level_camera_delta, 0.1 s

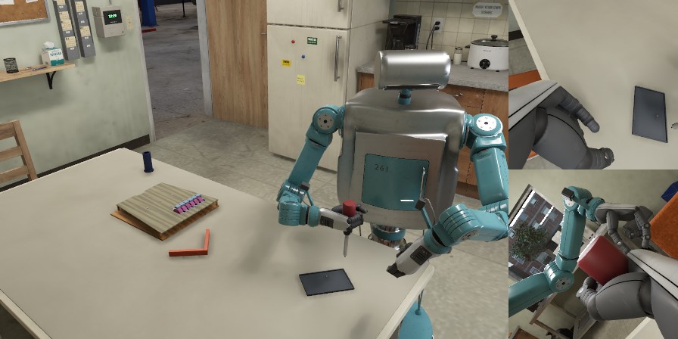R 308 669 1106, 92 -5 38, 38 10 -92, 0, tips 34 65 102, 20 40 66, 6 39 65. L 353 721 930, -9 68 73, 67 -50 55, 14, tips 15 -26 124, 15 -68 125, 7 -44 74. Base. Camera 899, -1 43 90, 100 3 0

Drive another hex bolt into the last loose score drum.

R500498509493495502500t500501500i502509493m500508492 L500500500500500500499t500500500i500500500m500500500
